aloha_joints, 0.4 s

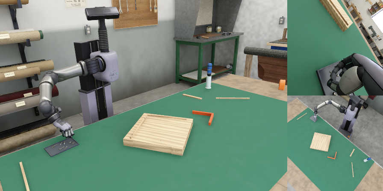R joints 100 111 67 76 -56 -54 -64, 306 -578 20, 0 0 -100, 97 25 0, 0, tips 15 34 90, 16 45 91, 5 36 58, -8 35 52. Torso joints 681. Base. Camera 1268 -1155 654, -56 74 -37, 80 59 -4
[1.738, 1.942, 1.172, 1.334, -0.985, -0.944, -1.110, 0.00, 0.015, 0.034, 0.090, 0.016, 0.045, 0.091, 0.005, 0.036, 0.058, -0.008, 0.035, 0.052, 0.681, 0.000, 0.000, 0.000]

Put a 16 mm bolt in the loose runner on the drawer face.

[1.717, 1.958, 1.254, 1.359, -1.026, -0.992, -1.061, 0.00, 0.015, 0.035, 0.089, 0.016, 0.044, 0.090, 0.005, 0.036, 0.057, -0.008, 0.035, 0.052, 0.681, 0.000, 0.000, 0.000]
